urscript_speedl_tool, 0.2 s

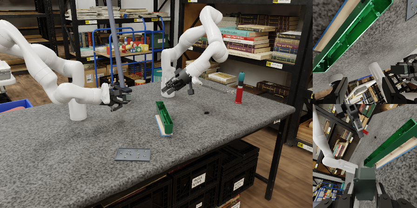R -156 439 1174, 68 29 67, 14 85 -51, 31. L 61 422 1245, -74 66 12, -48 -40 -78, 61. Camera 628, 0 37 93, 100 -1 0

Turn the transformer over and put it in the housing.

speedl(in_tool([0.142, -0.038, 0.165, 0.51, 0.36, -0.15]), a=5) # right
rq_move(191) # right
speedl(in_tool([-0.044, 0.023, -0.060, -0.78, -0.09, -0.44]), a=5) # left
rq_move(72) # left
